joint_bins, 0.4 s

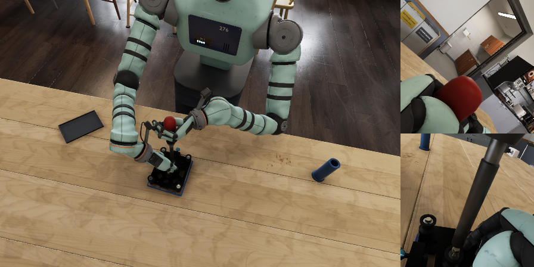R joints 58 16 -23 68 104 -101 8, 531 -1 812, -41 17 -90, 39 92 -1, 15, tips 12 20 105, 13 58 105, 5 37 62. L joints 41 22 -31 118 20 -43 136, 531 -45 1026, 21 -97 11, -97 -20 11, 0, tips 12 -48 96, 16 -30 99, 4 -31 98. Torso joints 191. Base. Camera 846 158 1554, -53 -12 -84, -32 94 7

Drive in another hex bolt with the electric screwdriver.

124 127 127 132 125 131 127 48 128 128 128 128 128 128 128 128 128 128 128 128 128 128 128 128 0 128 128 128 128 128 128 128 128 128 128 128 128 128
